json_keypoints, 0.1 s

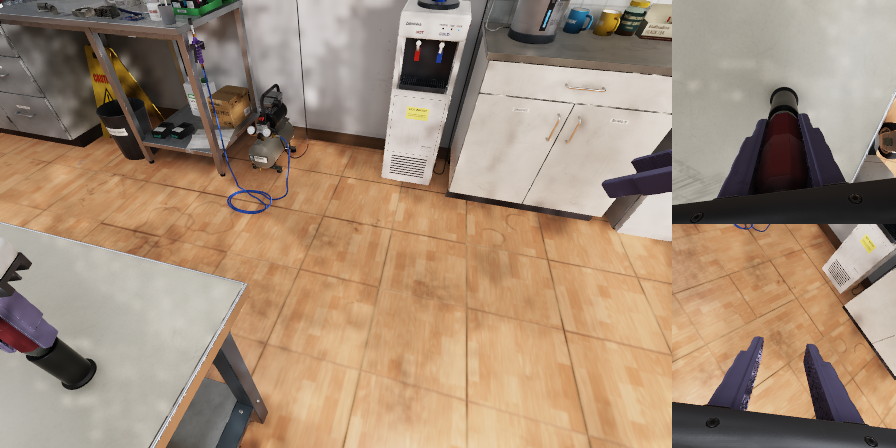R 513 -366 1049, 64 17 -75, 52 -81 27, 46. L 337 425 886, -1 1 -100, 20 -98 -1, 32. Base. Camera 151 4 1304, 71 3 -70, 4 -100 0
{"right": {"points": [436.2, -387.1, 1138.3, 496.0, -339.6, 1040.0, 530.9, -393.3, 1057.7]}, "left": {"points": [338.1, 424.7, 1006.3, 342.5, 399.9, 886.1, 331.9, 450.8, 886.5]}, "base": [0.0, 0.0, 0.000]}

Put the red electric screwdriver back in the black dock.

{"right": {"points": [436.4, -387.2, 1138.3, 496.3, -339.6, 1040.1, 531.1, -393.4, 1057.7]}, "left": {"points": [339.1, 423.7, 1006.3, 345.0, 392.1, 886.1, 331.5, 456.7, 886.5]}}
